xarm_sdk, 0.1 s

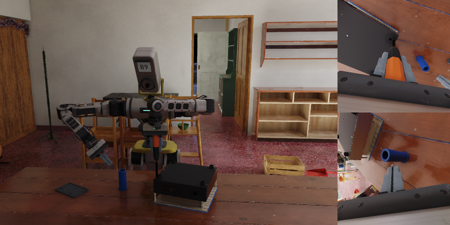R 369 -176 135, 13 69 -71, 50 -67 -56, 2. L 486 87 259, 0 1 -100, 2 -100 -1, 27. Base. Camera 1741 262 702, -97 -9 -21, -9 100 -1
right.set_servo_cartesian([369.5, -176.3, 134.5, -141.8, -25.7, 17.8])
right.set_gripper_position(14)
left.set_servo_cartesian([485.6, 87.3, 258.9, -179.4, -0.1, 1.1])
left.set_gripper_position(208)
base.move(0.0, 0.0, 0.0)

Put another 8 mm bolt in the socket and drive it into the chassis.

right.set_servo_cartesian([346.4, -136.7, 144.4, -135.8, -41.8, 24.0])
right.set_gripper_position(0)
left.set_servo_cartesian([486.3, 87.1, 252.9, -179.6, -0.1, 1.1])
left.set_gripper_position(58)
base.move(-0.2, 0.0, 0.0)
